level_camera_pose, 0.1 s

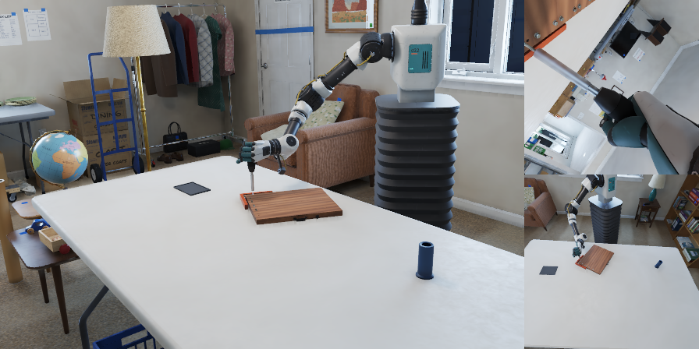R -126 508 1928, -99 1 14, -14 -3 -99, 0, tips 35 64 103, 20 38 68, 5 37 67, -9 34 62, -23 34 57. Base. Camera 692, -1 29 96, 100 4 0
R469627732401501514486497401000t500500500i500500500m500500500r500500500l500500500 B500500500

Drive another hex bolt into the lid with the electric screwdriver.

R469627732401502514486497401000t499502499i502508489m500508489r499509490l500509495
